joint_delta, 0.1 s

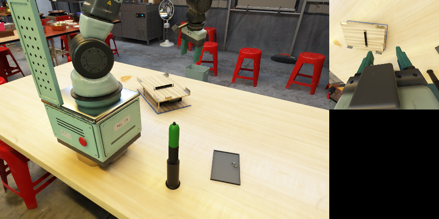R joints 33 20 11 116 15 41 -17, 415 -156 290, 17 18 -97, -28 -93 -22, 66. Camera -430 -567 579, 72 46 -51, 54 -84 -1

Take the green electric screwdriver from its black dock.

R565464496544511513406500
